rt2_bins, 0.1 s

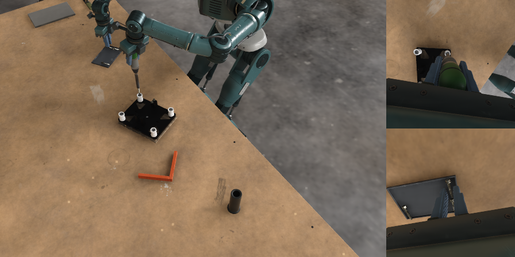R 504 -325 34, -1 0 -100, -80 -60 0, 13. L 556 101 262, 7 -25 -97, -96 -27 0, 33. Base. Camera 987 1182 1256, -34 -52 -78, -83 55 0

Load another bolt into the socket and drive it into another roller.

0 128 128 128 128 128 128 226 128 128 126 128 128 128 254 128 128 128
